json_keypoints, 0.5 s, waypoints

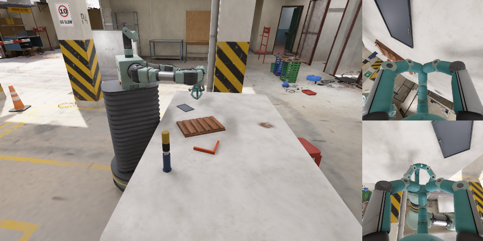R 554 -116 171, 17 54 -82, -69 66 30, 14, tips 0 -15 133, 13 7 133, -13 8 133. L 577 -69 66, -28 -61 -74, 46 59 -66, 0, tips 0 8 132, 7 -3 131, -7 -4 131. Base. Camera -172 -1520 702, 33 82 -47, 93 -38 0
{"right": {"points": [534.4, -181.3, 269.9, 566.1, -127.2, 166.2, 542.5, -104.8, 176.3], "thumb": [0.0, -15.1, 132.7], "index": [13.0, 7.4, 133.0], "middle": [-13.0, 7.7, 132.8]}, "left": {"points": [611.0, 3.8, 155.5, 581.8, -63.0, 59.6, 572.6, -74.9, 72.8], "thumb": [0.0, 8.2, 131.5], "index": [7.1, -3.4, 131.2], "middle": [-7.1, -3.8, 131.2]}, "base": [0.0, 0.0, 0.000]}

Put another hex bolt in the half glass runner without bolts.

{"right": {"points": [559.0, -134.7, 245.8, 592.0, -81.3, 142.0, 568.3, -58.6, 151.8], "thumb": [0.0, -14.6, 132.6], "index": [13.2, 7.4, 132.9], "middle": [-13.1, 7.8, 132.7]}, "left": {"points": [606.4, 11.6, 151.8, 580.8, -67.8, 65.0, 576.6, -80.4, 80.0], "thumb": [0.0, 7.2, 130.6], "index": [3.3, -2.4, 129.1], "middle": [-4.2, -2.7, 129.5]}}
